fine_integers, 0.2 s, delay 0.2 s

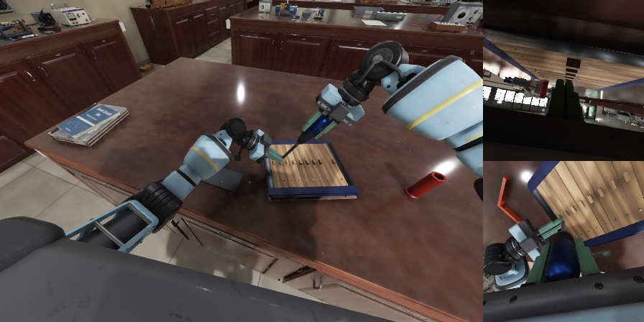R 625 -118 205, -4 42 -91, -18 -89 -41, 35. L 619 -43 67, 8 -82 -57, 100 10 0, 2. Base. Head 12 50. Camera 199 15 521, 63 13 -76, 20 -98 0
62542,-11800,20495,-26982,2283,1069,3479,61884,-4280,6748,15498,17082,-8066,190,0,0,0,2019,8659

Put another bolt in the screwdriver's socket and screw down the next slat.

62510,-11763,20466,-26984,2278,1082,2486,61875,-4296,6852,15444,17014,-8113,1390,0,3,-1,2013,8656
